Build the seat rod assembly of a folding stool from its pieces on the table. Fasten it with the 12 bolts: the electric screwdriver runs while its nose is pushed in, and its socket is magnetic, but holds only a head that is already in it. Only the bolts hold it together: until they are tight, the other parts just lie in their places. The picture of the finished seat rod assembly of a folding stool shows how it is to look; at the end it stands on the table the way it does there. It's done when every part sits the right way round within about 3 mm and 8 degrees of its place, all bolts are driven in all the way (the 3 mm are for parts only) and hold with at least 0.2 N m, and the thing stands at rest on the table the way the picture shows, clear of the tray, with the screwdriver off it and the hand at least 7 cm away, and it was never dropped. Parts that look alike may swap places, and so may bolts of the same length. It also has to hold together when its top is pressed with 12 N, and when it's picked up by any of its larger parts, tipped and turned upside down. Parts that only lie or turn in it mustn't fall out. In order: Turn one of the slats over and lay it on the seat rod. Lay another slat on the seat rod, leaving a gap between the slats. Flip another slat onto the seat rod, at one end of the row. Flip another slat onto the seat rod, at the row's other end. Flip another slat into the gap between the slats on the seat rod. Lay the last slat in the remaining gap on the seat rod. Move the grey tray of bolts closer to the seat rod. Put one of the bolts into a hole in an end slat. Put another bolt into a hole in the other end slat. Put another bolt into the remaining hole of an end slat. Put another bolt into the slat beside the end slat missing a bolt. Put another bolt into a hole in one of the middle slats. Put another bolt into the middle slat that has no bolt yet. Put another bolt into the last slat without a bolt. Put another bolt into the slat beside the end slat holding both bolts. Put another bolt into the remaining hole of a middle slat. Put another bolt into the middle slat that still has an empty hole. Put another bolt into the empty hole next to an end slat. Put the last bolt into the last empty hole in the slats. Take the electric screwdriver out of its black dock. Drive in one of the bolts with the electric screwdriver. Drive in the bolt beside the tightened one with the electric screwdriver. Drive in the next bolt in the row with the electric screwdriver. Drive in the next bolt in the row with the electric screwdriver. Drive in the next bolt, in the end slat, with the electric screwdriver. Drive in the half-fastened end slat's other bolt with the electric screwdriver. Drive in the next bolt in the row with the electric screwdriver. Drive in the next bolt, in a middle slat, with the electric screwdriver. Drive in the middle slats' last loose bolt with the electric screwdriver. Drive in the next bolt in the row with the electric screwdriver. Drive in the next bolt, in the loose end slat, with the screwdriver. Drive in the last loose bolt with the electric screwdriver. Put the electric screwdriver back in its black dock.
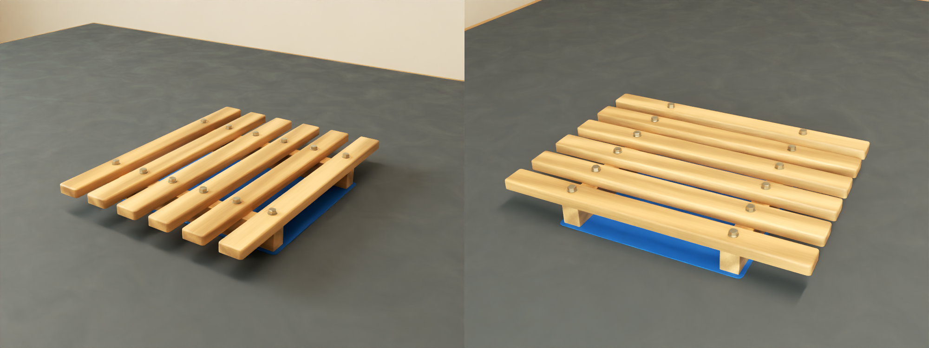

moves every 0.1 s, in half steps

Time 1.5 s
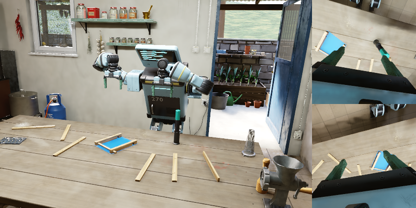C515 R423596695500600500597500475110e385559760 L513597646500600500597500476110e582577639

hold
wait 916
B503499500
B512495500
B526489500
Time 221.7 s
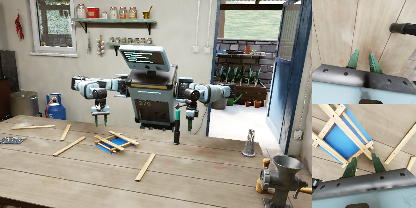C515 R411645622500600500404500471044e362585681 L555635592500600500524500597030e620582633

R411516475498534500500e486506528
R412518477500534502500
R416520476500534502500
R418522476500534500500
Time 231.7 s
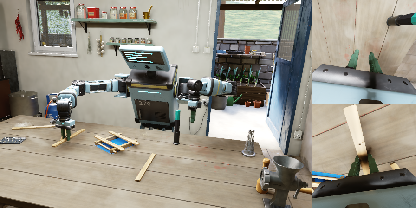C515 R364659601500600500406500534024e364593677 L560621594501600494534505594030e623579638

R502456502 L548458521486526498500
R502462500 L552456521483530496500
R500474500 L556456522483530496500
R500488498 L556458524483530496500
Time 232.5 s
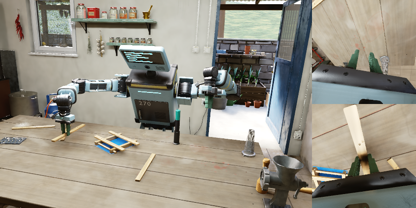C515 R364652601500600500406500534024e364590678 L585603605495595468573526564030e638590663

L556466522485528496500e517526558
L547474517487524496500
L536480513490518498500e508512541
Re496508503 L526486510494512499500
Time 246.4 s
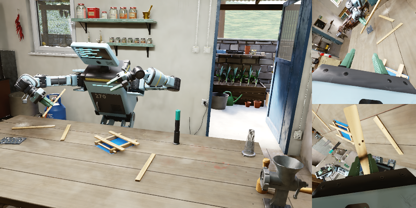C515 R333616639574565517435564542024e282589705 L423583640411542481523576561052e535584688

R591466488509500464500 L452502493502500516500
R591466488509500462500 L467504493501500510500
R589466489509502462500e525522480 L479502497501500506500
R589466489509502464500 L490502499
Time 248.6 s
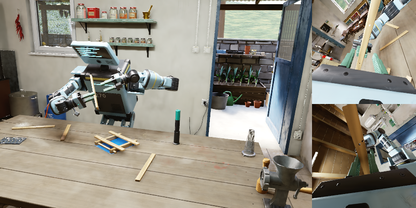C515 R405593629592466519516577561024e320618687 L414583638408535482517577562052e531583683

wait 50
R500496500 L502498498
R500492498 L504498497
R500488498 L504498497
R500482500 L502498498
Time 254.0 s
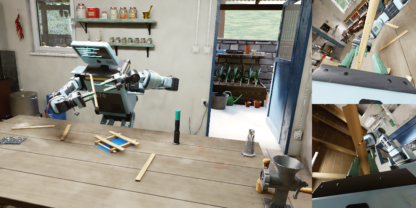C515 R405592629592467519516578561024e320617687 L415583638408535482517577562052e532583683

R500480500 L500498498
R500482500 L497500496
R502490498500500498500 L497500496
R500498498499498496500 L495500497
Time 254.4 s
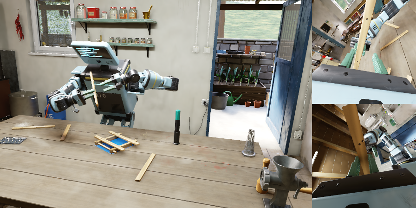C515 R406588629592466519516578561024e320616686 L415583637408535482517577562052e531583683

R500508498501496496500 L496502499
R500514498
R500518498500498498500
R502518500
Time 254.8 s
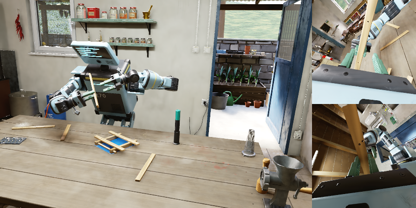C515 R405591629591464521516577562024e322617686 L414583637408535482517577562052e531583682

R502514500500498498500
hold
hold
hold
hold
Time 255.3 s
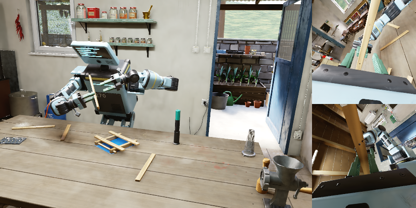C515 R406592629590463522517577562024e323618686 L414583637408535482517577562052e531583683

hold
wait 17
L500500500500500500484
L496500499
L488504498
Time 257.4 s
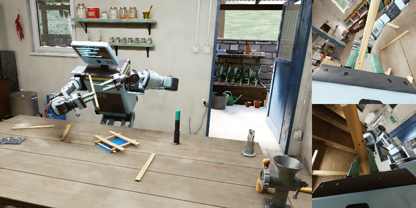C515 R406592629590463522517577562024e323618686 L414583637408535482517577562036e531583682

L477510495
L467514493
L462514491
L463514493
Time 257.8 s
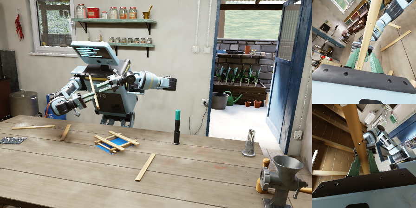C515 R406592629590463522517577562024e323618686 L407586636408535482517577562036e527582677

L467514493
L473512494
L481508495
L490504498498500500500
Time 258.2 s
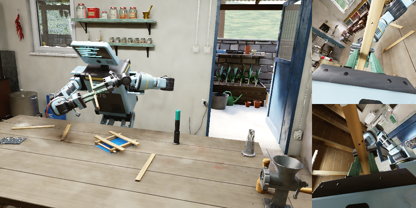C515 R406592628590463522517577562024e323618686 L401588634408535482517577562036e522581673

L496502499
hold
L500500500
L500500500500500500464
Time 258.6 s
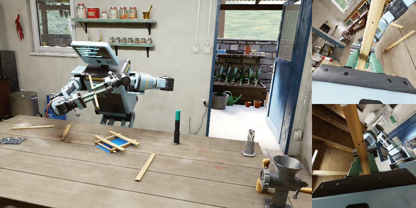C515 R406592629590463522517577562024e323618686 L400589634408534482517577561036e522581673

hold
hold
hold
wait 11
R500500500500500500524
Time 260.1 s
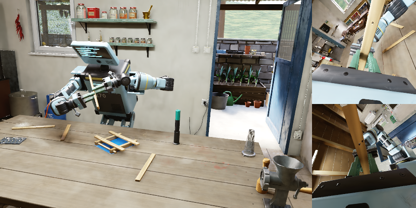C515 R406592629590463522517577562024e323618686 L400589634408534482517577561024e522581673

hold
hold
hold
hold
R496502501
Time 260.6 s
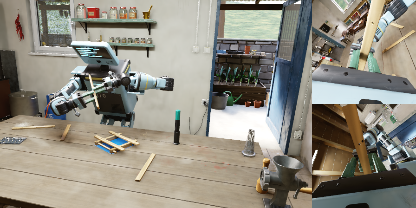C515 R406592629590463522517577562048e323618686 L400589634408534482517577561024e522581673

R492504499
R483508496
R475512494
R467512495500502502500
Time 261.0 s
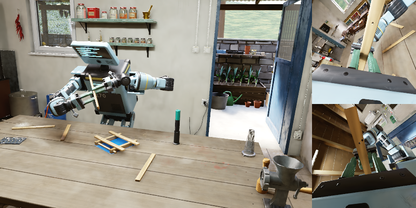C515 R402594628590463522517577562048e322618686 L400589634408534482517577561024e522581673

R459510498501504504500
R454508501503506508500 L498498500
R452506505506510513500e436490522 L498494500
R451500511507514519500 L498486502
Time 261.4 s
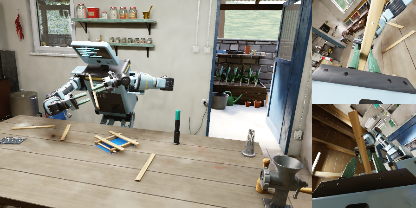C515 R392596628594469516515576563048e312618690 L400588634408534482517577561024e522580673

R452494517509518523500 L500480502
R453494521512520525500 L502478500502500498500
R453490523510520525500 L506480497501500496500
R453490523510522527500 L511496494502500490500
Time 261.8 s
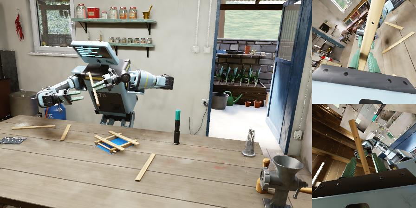C515 R382594632599486500511574567048e292612700 L401584634408536482518576562024e521579673

R453492521512522528500 L515516492504500483500
R451494522512522527500 L521536491505500479500
R449496522510522527500 L528556488506500473500
R449498524510522529500 L534570485505500467500
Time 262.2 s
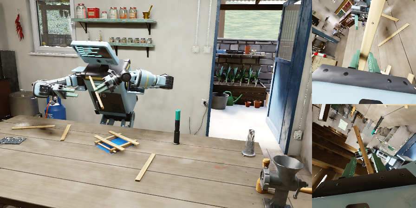C515 R371593637598507482508570571048e277599712 L406591632415551484530570565024e521578672

R447498524512522528500 L534578483507500465500
R445498524512520527500 L534582483507498465500
R445500524510520527500 L534582481507498465500e486494488
R447502526510522529500 L534580481507500465500
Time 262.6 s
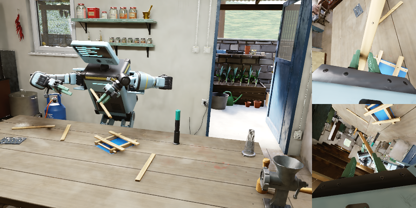C515 R359593643590529467507565576048e268585725 L413609628432572486547557568024e519578670

R447502526512522528500 L532580485507500465500
R445506526512522527500 L534584487509498462500
R443500525512522527500 L534576485507500463500e471494480
R441502525512522528500e493468548 L534576485507500465500
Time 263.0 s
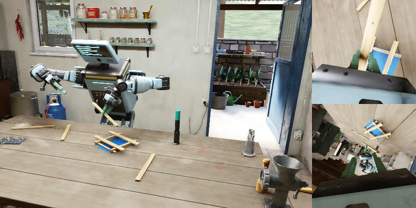C515 R347593648575550456508559580048e265573737 L421627625455589491560537571024e513578666

R441500527512522528500 L536576483507498465500e468500478
R442500529512522528500e493494537 L536578485507498465500
R441494527510522529500e494508525 L532570485505500465500e460498478
R441510527514522526500e493518519 L533580491507500467500
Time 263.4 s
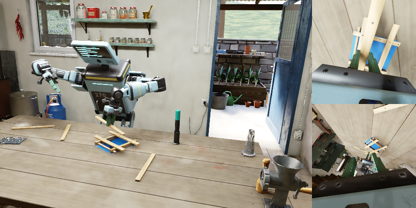C515 R333594655554568450510554584048e263572746 L429645622481598497567516573024e506580661

R441498527510522527500 L526560486504500473500
R442506531512522528500e496504515 L523564493505500477500
R442502531512522528500 L517550491504500483500
R440506531512522527500 L511540494502500490500
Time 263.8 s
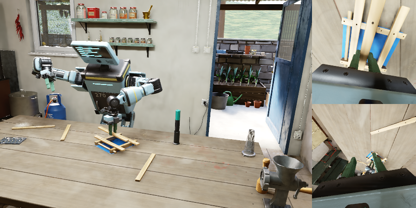C515 R320594661530581449514549586048e262572750 L434658619498600500568501573024e499582657

R442506531512522527500e497506507 L504530497
R442508531512522527500 L500520500500500498500
R442508529512520527500 L500512500
R449508526512518525500 L500508500
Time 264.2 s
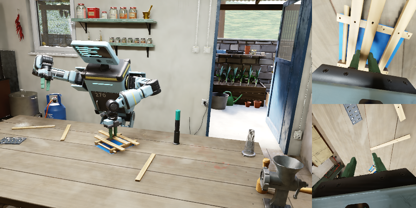C515 R307595668505588454519545587048e262573752 L434663619501600500568499573024e497584656

R461506522509514519500
R472502516506510513500e500506498
R479502511503508510500
R489502508503504506500
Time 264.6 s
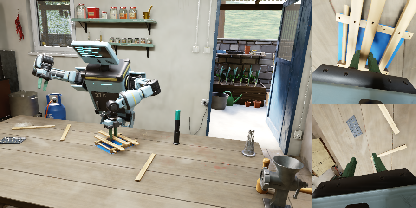C515 R300596672491590458522543588048e261574752 L434663619501600500568499573024e497585656

hold
hold
hold
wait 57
L502504498
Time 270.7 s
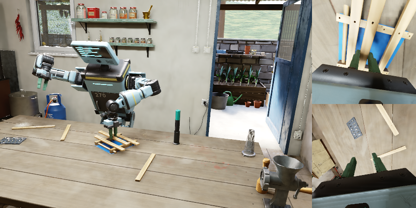C515 R300596672490591459522542588048e261574752 L434663618501600500568500573024e497585656

L505512495
L505518495
L505520495
L502518498
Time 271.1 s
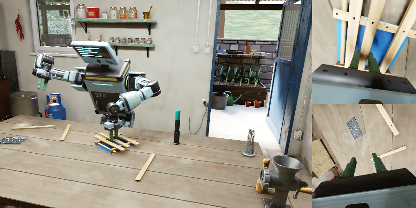C515 R300596672490591459522542588048e261574752 L435667617501600500568499573024e497586656

L500516498
L498512500
L500510500
L500512500
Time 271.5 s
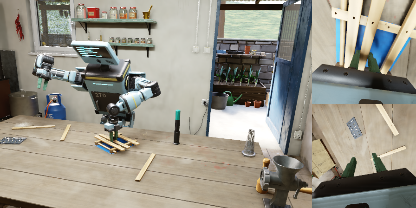C515 R300596672490590459522543588048e261574752 L435668617501600500568500573024e497587656

hold
L500512502
hold
hold
hold
L500512500
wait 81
L500508502
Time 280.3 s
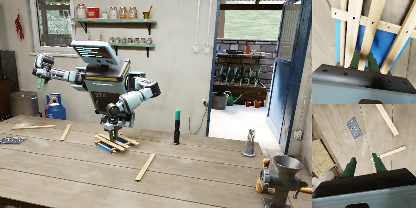C515 R300596672490590459522543588048e261574752 L435669617501600500569500573024e497588656

L500502502
L500500502
L500498502
R500500500 Le500492500
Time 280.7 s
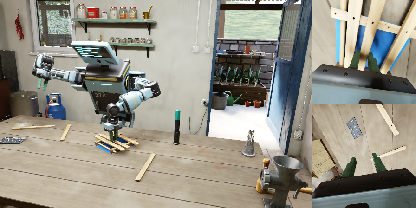C515 R300596672490591459522542588048e261574752 L435669617501600500568499573024e497587656

L500500502
L500504502
L500506502500500500500
L500510500
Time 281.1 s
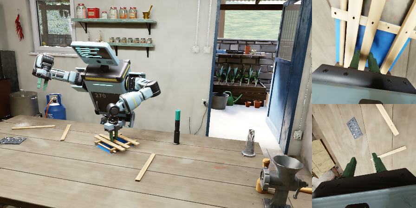C515 R300596672490590459522543588048e261574752 L435669618501600500568500573024e497587656

L500512500
hold
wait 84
L500510502
L500504502
